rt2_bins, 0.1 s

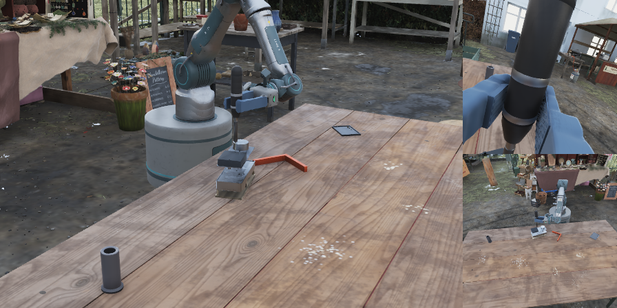R 413 -396 266, -30 -95 -3, -95 30 0, 30. Base. Camera 1213 -1797 703, -46 82 -34, 87 49 1

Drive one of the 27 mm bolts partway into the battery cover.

0 128 127 128 128 128 128 254 128 128 128
